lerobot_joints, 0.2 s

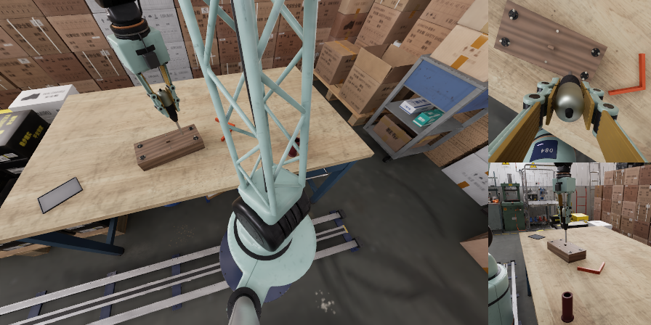R joints 17 12 123 -2 46 0, 543 -168 267, -2 -3 -100, -26 -96 3, 35. Torso joints 9. Base. Camera 16 148 668, 29 -49 -82, -86 -51 0
{"j1.pos": 17.2, "j2.pos": 11.8, "j3.pos": 123.0, "j4.pos": -2.1, "j5.pos": 45.8, "j6.pos": -0.2, "grip.pos": 20, "t1.pos": 9.4, "forward.pos": 0.0, "left.pos": 0.0, "turn_left.pos": 0.0}

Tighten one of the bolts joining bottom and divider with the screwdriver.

{"j1.pos": 13.5, "j2.pos": 13.5, "j3.pos": 122.0, "j4.pos": 0.3, "j5.pos": 44.7, "j6.pos": -5.8, "grip.pos": 13, "t1.pos": 9.5, "forward.pos": 0.0, "left.pos": 0.0, "turn_left.pos": 0.0}
